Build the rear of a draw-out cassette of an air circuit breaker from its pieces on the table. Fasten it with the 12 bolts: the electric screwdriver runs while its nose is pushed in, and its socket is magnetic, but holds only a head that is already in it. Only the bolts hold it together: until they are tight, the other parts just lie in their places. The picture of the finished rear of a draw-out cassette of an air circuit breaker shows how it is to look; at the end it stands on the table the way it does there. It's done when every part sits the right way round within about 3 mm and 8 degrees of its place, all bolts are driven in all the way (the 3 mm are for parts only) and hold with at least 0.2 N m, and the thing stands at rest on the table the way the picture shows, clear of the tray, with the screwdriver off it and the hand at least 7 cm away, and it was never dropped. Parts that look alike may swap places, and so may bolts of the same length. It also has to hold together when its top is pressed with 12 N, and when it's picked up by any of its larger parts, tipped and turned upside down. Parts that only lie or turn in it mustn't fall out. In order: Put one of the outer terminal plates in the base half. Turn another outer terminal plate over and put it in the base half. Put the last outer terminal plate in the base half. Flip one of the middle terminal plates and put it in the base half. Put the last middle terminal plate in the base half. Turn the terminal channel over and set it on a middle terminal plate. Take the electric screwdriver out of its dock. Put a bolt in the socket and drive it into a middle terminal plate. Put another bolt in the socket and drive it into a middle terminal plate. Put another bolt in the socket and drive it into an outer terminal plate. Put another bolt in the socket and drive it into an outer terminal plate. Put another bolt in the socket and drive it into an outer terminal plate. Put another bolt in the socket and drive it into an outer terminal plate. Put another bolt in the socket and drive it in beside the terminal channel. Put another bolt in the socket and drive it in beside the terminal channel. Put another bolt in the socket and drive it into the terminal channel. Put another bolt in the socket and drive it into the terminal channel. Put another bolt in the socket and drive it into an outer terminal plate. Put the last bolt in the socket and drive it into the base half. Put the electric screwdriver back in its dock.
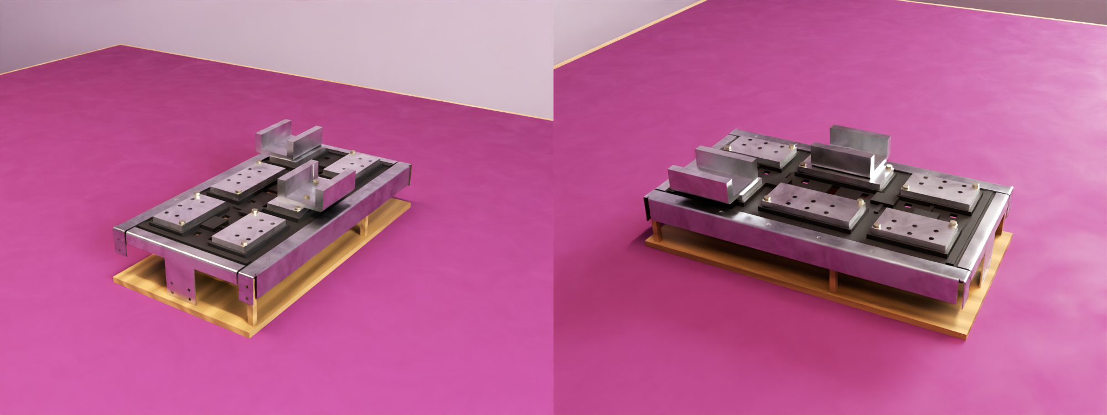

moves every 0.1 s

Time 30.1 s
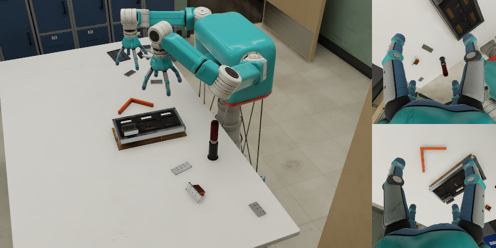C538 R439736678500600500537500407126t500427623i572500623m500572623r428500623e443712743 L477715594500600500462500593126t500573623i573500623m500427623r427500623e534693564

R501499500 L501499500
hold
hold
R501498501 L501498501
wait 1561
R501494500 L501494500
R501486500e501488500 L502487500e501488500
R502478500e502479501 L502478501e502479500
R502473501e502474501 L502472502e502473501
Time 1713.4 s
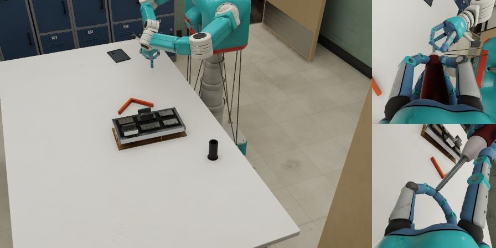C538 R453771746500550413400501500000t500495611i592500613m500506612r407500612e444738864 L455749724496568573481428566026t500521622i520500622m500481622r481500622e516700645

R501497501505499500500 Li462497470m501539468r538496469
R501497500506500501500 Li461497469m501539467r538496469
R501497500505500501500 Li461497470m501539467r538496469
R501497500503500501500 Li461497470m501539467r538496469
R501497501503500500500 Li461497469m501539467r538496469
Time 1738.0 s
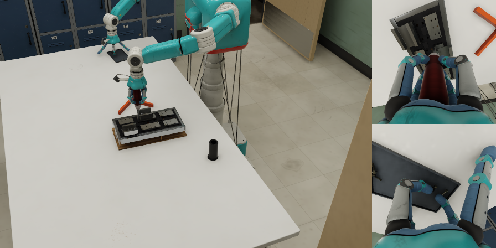C538 R390806827500600499480501598013t500487611i594500610m500513611r408500612e438719871 L447762636497600500427498569026t500521622i520500622m500481622r481500621e518693645

Li461498468m502538469r536498472
R500499499 Li461498468m502538470r536498472
R500499499 Li461498468m502538470r536498472
Li461498468m502538470r536498473
Li461498468m502538470r536498473
Li461498468m502538470r536498473
Li461498468m502538470r536498473
Li461498468m502538470r536498473
Li461498468m502538470r536498473
R500500500 Li461498468m502538470r536498473
R500501500 Li461498468m502538470r536498473
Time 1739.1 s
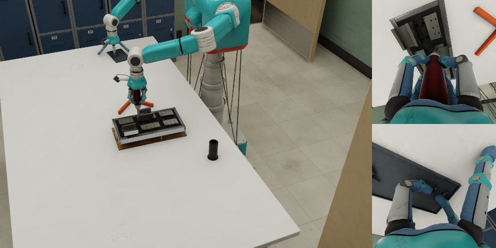C538 R390807827500600499480501598013t500487611i594500610m500513611r408500612e438720870 L447762636497600500427498569026t500521622i520500622m500481622r481500621e518693645

R501501499 Li461498468m502538470r536498473
R501501499m500500501 Li461498468m502538470r536498473
Rt500499501 Li461498468m502538470r536498473
R500501500 Li461498468m502538470r536498473
Li461498468m502538470r536498473
Li461498468m502538470r536498473
Li461498468m502538470r536498473
Rm500501502 Li461498468m502538470r536498473
Rt500498502 Li461498468m502538470r536498473
Li461498468m502538470r536498473
Rm500502502 Li461498468m502538470r536498473
Li461498468m502538470r536498473
Li461498468m502538470r536498473
Li461498468m502538470r536498473
Rt500498502m500503502 Li461498468m502538470r536498473
Li461498468m502538470r536498473
Li461498468m502538470r536498473
Li461498468m502538470r536498473
Rm500503503 Li461498468m502538470r536498473
Rt500497502 Li461498468m502538470r536498473
Li461498468m502538470r536498473
Rm500504503 Li461498468m502538470r536498473
Li461498468m502538470r536498473
Rt500498502 Li461498468m502538470r536498473
Li461498468m502538470r536498473
Li461498468m502538470r536498473
Li461498468m502538470r536498473
Li461498468m502538470r536498473
Rm500505503 Li461498468m502538470r536498473
Li461498468m503538470r536498473
Li461498468m503538470r536498473
Li461498468m503538470r536498473
Li461498468m503538470r536498473
Li461498468m503538470r536498473
Li461498468m503538470r536498473
Li461498468m503538470r536498473
Li461498468m503538470r536498473
R501500500 Li461498468m503538470r536498473
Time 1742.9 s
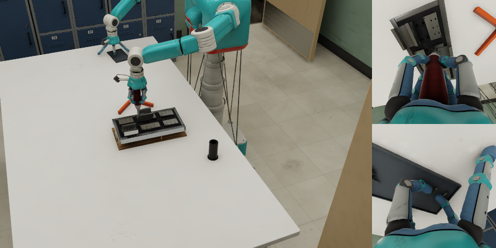C538 R390807827499600499480501598013t500487611i594500610m500513611r408500612e438720870 L447762636497600500427498569026t500521622i520500622m500481622r481500621e518693645

R501498500 Li461498468m503538470r536498473
R500498500t500498502m500504503 Li461498468m503538470r536498473
R498498500 Li461498468m503538470r536498473
Rt500500501m500502502 Li461498468m503538470r536498473
R499499499m500501501 Li461498468m503538470r536498473
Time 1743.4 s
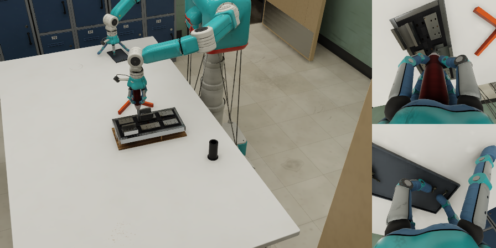C538 R390806827500600499480500598017t500486613i594500610m500516613r408500612e438720870 L447762636497600500427498569026t500521622i520500622m500481622r481500621e518693645

Rt500501500 Li461498468m503538470r536498473
Rt500501499 Li461498468m503538470r536498473
Rm500499500 Li461498468m503538470r536498473
Rm500499499 Li461498468m503538470r536498473
Rt500501499 Li461498468m503538470r536498473
Rm500499499 Li461498468m503538470r536498473
R500500500m500499499 Li461498468m503538470r536498473
R500501500 Li461498468m503538470r536498473
R500501499m500499500 Li461498468m503538470r536498474
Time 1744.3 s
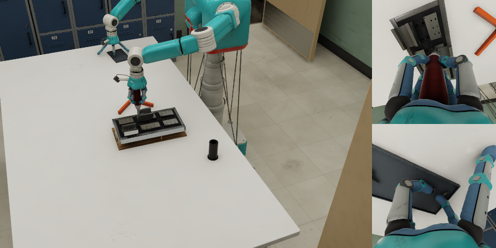C538 R390807827500600499480501598013t500487611i595500610m500514611r408500612e438720870 L447762636497600500427498569026t500521622i520500622m500481622r481500621e518693645

R500502499m500499500r498500498 Li461498468m503538470r536498474
Rt500499500 Li461498468m503538470r536498474
Li461498468m503538470r536498474
Rr498500498 Li461498468m503538470r536498474
Li461498468m503538470r536498473
Rt500499501r497500497 Li461498468m503538470r536498474
Rm500501502r496500496 Li461498468m503538470r536498474
Rt500498502r495500496 Li461498468m503538470r536498474
Rt500503501i502500498m500496501r494500495 Li461498468m503538470r536498474
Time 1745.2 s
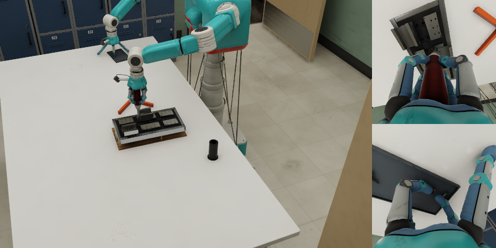C538 R390807827499600499480500598011t500487610i595500610m500512610r408500612e438720870 L447762636497600500427498569026t500521622i520500622m500481622r481500621e518693645

Rt500504501 Li461498468m503538470r536498474
Rm500496501 Li461498468m503538470r536498474
R501501500t500504501m500496501r499500499 Li461498467m503538470r536498473
Rt500504501i502500498m500496501 Li461499467m503538470r536498473
Rt500504501m500496501 Li461498468m503538470r536498474
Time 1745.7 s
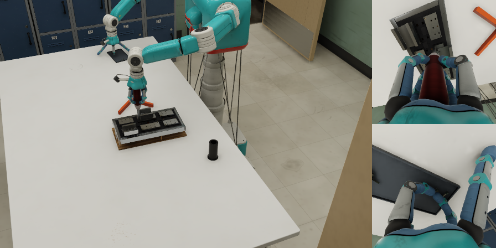C538 R390807827499600499480501598000t500494611i594500610m500506611r404500609e438720870 L447762636497600500427498569026t500521622i520500622m500481622r481500621e518693645

Rt500500499m500499499 Li461498469m503538470r536498474
Rt500502497i501500499m500495496r502500501 Li461498469m503538470r536498474
Rt500504497m500493495r503500502 Li461499468m503538470r536498473
Ri500500499m500494497r504500503 Li461499468m503538470r536498473
Li461499468m503538470r536498473
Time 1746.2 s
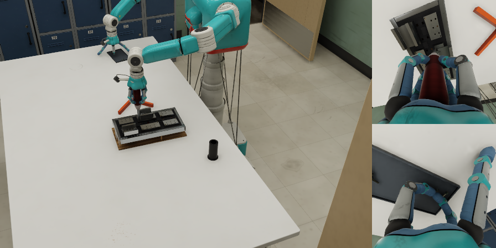C538 R390807827499600499480501598000t500494610i592500612m500506610r407500611e438720870 L447762636497600500427498569026t500521622i520500622m500481622r481500621e518693645

Ri501500499 Li461499469m503538470r536498474
R501500500r501500502 Li461499468m503538470r536498473
R501499500i502500498 Li461499468m503538470r536498473
R501496500 Li461499468m503538470r536498473
R500493500 Li461499468m503538470r536498473
R500491500i503500498m500493495 Li461499468m503538470r536498473
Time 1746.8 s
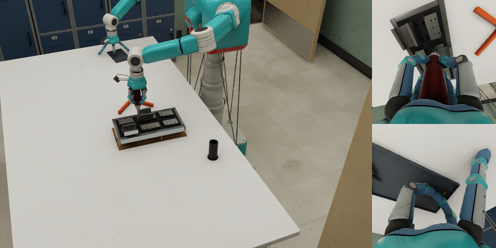C538 R390806827500600499480501598000t500494611i590500614m500505611r409500613e438720870 L447762636497600500427498569026t500521622i520500622m500481622r481500621e518693645

R500492499t500505496m500492494 Li461499468m503538470r536498473
R499494499i503500498m500491493 Li461499468m503538470r536498473
Rt500506496m500490493r501500501 Li461499468m503538470r536498473
R500498500t500507495m500490492 Li461499468m503538470r536498473
Ri499500500m500489491 Li461499468m503538470r536498473
Rt500508494i499500501m500488490 Lt501471480i461499468m503538470r536498473
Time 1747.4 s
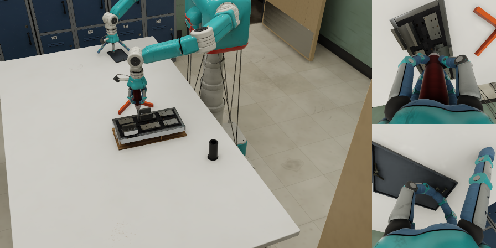C538 R390804827500600499480501598000t500495611i591500613m500505611r409500613e438718871 L447762636497600500427498569026t500521622i520500622m500481622r481500621e518693645

Rt500508493i498500502m500487489 Li461499468m503538470r536498473
Ri496500503m500486488 Li461499468m503538470r536498473
Rt500509493i498500501 Li461499468m503538470r536498473
Rt500509492m500485487 Li461499468m503538470r536498473
Rt500510492i498500501m500484486 Li461499468m503538470r536498473
Rt500510491i496500503m500483485r501500501 Li461499468m503538470r536498474
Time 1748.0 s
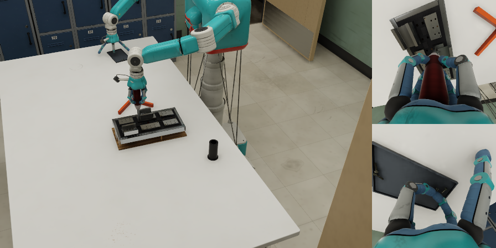C538 R390804827500600499480501598000t500495611i588500615m500505611r410500614e438718871 L447762636497600500427498569026t500521622i519500622m500481622r481500621e518693645

Rt500511491m500483484 Li461499468m503538470r536498474
Rt500510491i496500502m500484485 Li461499468m503538470r536498474
Rt500507494i499500501m500487489 Li461499468m503538470r536498474
Rt500505496i501500499m500491493 Li461499468m503538470r536498474
Rt500503498i503500498m500494496r498500499 Li461499468m503538470r536498474
Ri504500497r498500498 Li461499468m503538470r536498474
Ri504500497r497500498 Li461499468m503538470r536498474
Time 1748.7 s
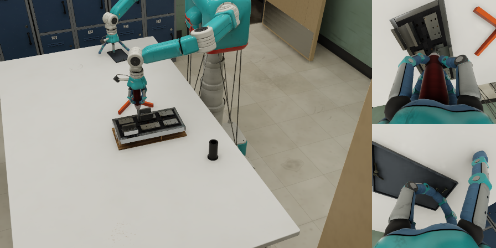C538 R390804827500600499480501598000t500495611i586500616m500505611r410500614e438718871 L447762636497600500427498569026t500521622i519500622m500481622r481500621e518693645

Ri504500497 Li461499468m503538470r536498474
Rr496500497 Li461499468m503538470r536498474
Li461499468m503538470r536498474
Lt501471481i461499468m503538470r536498474
Lt501471481i461499468m503538470r536498474
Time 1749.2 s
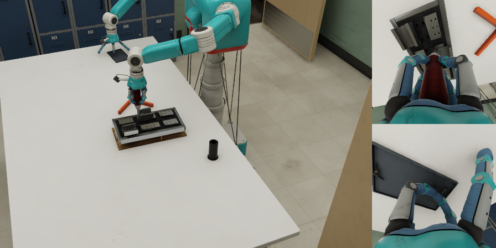C538 R390804827500600499480501598000t500496611i590500613m500504611r407500612e438718871 L447762636497600500427498569026t500521622i519500622m500481622r481500621e518693645

Lt501471481i461499468m503538470r536498474
Lt501471481i461499468m503538470r536498474
Lt501471481i461499468m503538470r536498474
Lt501471481i461499468m503538470r536498474
Lt501471481i461499468m503538470r536498474
Lt501471481i461499468m503538470r536498474
Lt501471481i461499468m503538470r536498474
Lt501471481i461499468m503538470r536498474
Lt501471481i461499468m503538470r536498474
Lt501471481i461499468m503538470r536498474
Lt501471481i461499468m503538470r536498474
Lt501471481i461499468m503538470r536498474
Lt501471481i461499468m503538470r536498474
Lt501471481i461499468m503538470r536498474
Lt501471481i461499468m503538470r536498474
Lt501471481i461499468m503538470r536498474
Lt501471481i461499468m503538470r536498474
Lt501471481i461499468m503538470r536498474
Lt501471481i461499468m503538470r536498474
Lt501471481i461499468m503538470r536498474
Lt501471481i461499468m503538470r536498474
Lt501471481i461499468m503538470r536498474
Rt500504497m500494495 L502506500t501471481i461499468m503538470r536498474
Rm500493495 L502505499t501471481i461499468m503538470r536498474
Rt500505496i499500501m500492494r501500500 L502503499t501471481i461499468m503538470r536498474
L502500500i461499468m503538470r536498474
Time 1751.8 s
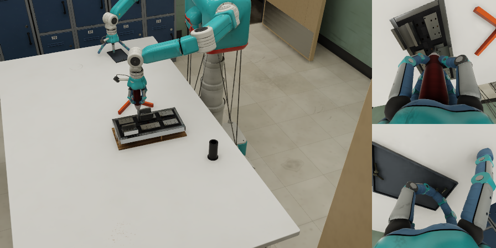C538 R390804827500600499480501598000t500496611i590500613m500504611r408500612e438718871 L447762636497600500427498569026t500521622i519500622m500481622r481500622e518693645

Rt500506496i498500501m500491493r501500501 L501495500i461499468m503538470r536498474
Rt500507495i498500501m500490492r504500503 L501489500i461499468m503538470r536498474
Rt500507494i498500501m500489491 L501484499i461499467m503538469r536498473
Rt500508494i499500501m500488490r503500502 L500479500t501471481i461499467m503539469r536498473
Rt500508493i499500501m500487489r502500501 L501482501t501471481i461499467m503539469r536498473
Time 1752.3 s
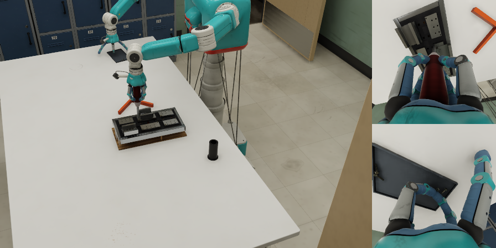C538 R390804827500600499480500598000t500496611i588500615m500504611r412500615e438718871 L447757635498600500427499569026t500521622i519500622m500481622r481500622e519690645

Rt500509493i498500501r502500501 L501488501t501471481i461499467m503539469r536498473
Rt500509492i498500501m500485488 L501493500t501471481i461499467m503539469r536498473
Ri498500501r502500501 Lt501471481i461499467m503539469r536498473
Rt500507495m500489492r501500501 Lt501471481i461499467m503539469r536498473
Rt500504497i501500500m500493495r499500500 Lt501471481i461499467m503539469r536498473
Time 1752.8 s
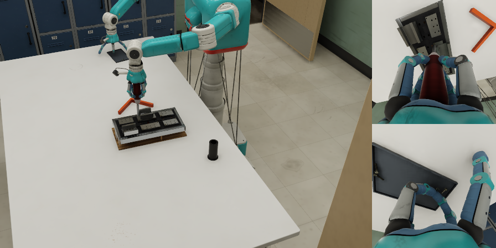C538 R390804827500600499480500598000t500496611i585500616m500504612r414500616e438718871 L447754635498600500427499569026t500521622i519500622m500481622r481500622e519689645

Ri503500498m500494495r497500498 Lt501471481i461499467m503539469r536498473
Ri504500498m500494496r497500498 Lt501471481i461499468m503539469r536498473
Ri503500498m500493495r497500498 Lt501471481i461499468m503539469r536498473
Rt500505496m500492494 Lt501471481i461499468m503539469r536498473
Lt501471481i461499468m503539469r536498473
Rt500506495m500491493 Lt501471481i461499468m503539469r536498473
Ri499500500m500490492 Lt501471481i461499468m503539469r536498473
Rt500507494i499500501 Lt501471481i461499468m503539469r536498473
Rt500507495i499500501 Lt501471481i461499468m503539469r536498473
Rt500504497m500494496 Lt501471481i461499468m503539469r536498473
